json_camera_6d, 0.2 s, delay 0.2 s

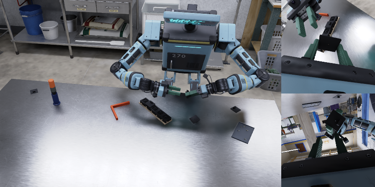R 229 -12 1567, 98 21 -1, 14 -61 78, 34. L 297 8 1605, -89 27 37, 41 14 90, 50. Base. Camera 1133, 0 -79 -61
{"right": {"position": [0.229, -0.012, 1.567], "rotation": [-0.160, 0.766, 0.623, 0.140, -0.607, 0.782], "gripper": 0.034}, "left": {"position": [0.297, 0.008, 1.605], "rotation": [-0.190, -0.954, 0.231, 0.414, 0.136, 0.900], "gripper": 0.050}, "base": [0.000, 0.000, 0.000]}

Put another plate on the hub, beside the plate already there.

{"right": {"position": [0.229, -0.012, 1.567], "rotation": [-0.160, 0.766, 0.622, 0.141, -0.606, 0.783], "gripper": 0.034}, "left": {"position": [0.283, 0.009, 1.585], "rotation": [-0.201, -0.919, -0.339, 0.202, -0.378, 0.904], "gripper": 0.040}, "base": [0.000, 0.000, 0.000]}
